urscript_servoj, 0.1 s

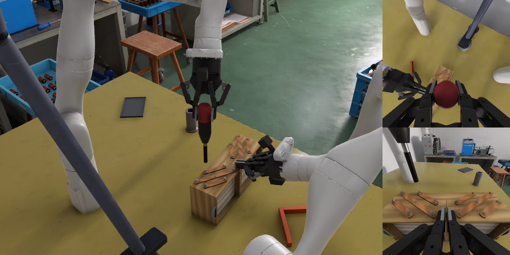R joints -10 50 -16 121 -76 58 -13, 388 -32 144, -13 92 -36, 99 14 0, 3. L joints 24 17 -6 88 -25 90 -60, 305 44 342, -41 -28 -87, -56 83 0, 35. Camera -348 -544 945, 57 56 -60, 68 -73 -4
servoj([-0.1706, 0.8749, -0.2848, 2.1175, -1.3254, 1.0148, -0.2274]) # right
rq_move(245) # right
servoj([0.4205, 0.2884, -0.0967, 1.5392, -0.4301, 1.5667, -1.0548]) # left
rq_move(149) # left

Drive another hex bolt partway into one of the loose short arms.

servoj([-0.1661, 0.8772, -0.2812, 2.1199, -1.3265, 1.0033, -0.2239]) # right
rq_move(234) # right
servoj([0.4152, 0.2562, -0.0815, 1.5795, -0.4564, 1.5254, -1.1180]) # left
rq_move(194) # left
